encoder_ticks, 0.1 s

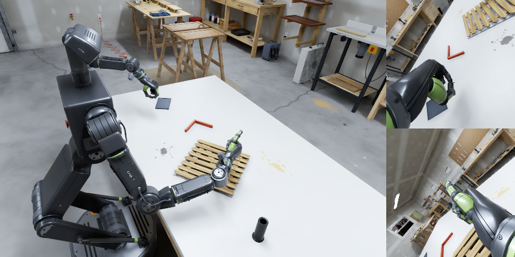R joints 14 30 6 84 121 -46 3, 556 -273 225, 25 96 10, 95 -26 15, 0, tips 66 94 79, 22 35 64, 6 32 58, -12 29 53, -27 35 67. L joints 45 83 -48 125 81 -53 6, 402 292 172, 0 0 -100, -82 58 0, 0, tips 17 -40 106, 19 -53 108, 6 -44 69, -10 -41 62, -22 -40 55. Torso joints 397. Base. Camera -53 -999 942, 41 70 -59, 88 -48 4
2206,2388,2120,2999,3421,1519,2078,0,66,94,79,22,35,64,6,32,58,-12,29,53,-27,35,67,2556,2998,1506,3467,2969,1440,2111,0,17,-40,106,19,-53,108,6,-44,69,-10,-41,62,-22,-40,55,397,0,0,2048

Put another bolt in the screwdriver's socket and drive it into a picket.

2204,2383,2122,2993,3424,1516,2072,0,65,95,79,22,37,61,5,36,56,-12,31,50,-27,36,65,2556,2997,1507,3467,2969,1439,2111,0,18,-41,105,19,-51,107,6,-44,68,-10,-41,62,-21,-40,55,397,0,0,2048
